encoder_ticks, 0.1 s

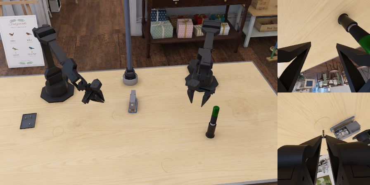R joints 36 -6 129 49 38 -55, 302 -176 111, 7 64 -77, -84 45 30, 8. L joints 21 -1 103 3 58 -24, 447 311 177, 31 -16 -94, 68 72 10, 56. Camera 1480 -94 1152, -76 8 -64, 10 99 0
2457,1982,3517,2610,2485,1424,8,2288,2037,3216,2081,2710,1771,56

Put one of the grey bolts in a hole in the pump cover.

2498,2018,3477,2644,2474,1341,3,2260,2032,3219,2073,2693,1834,56
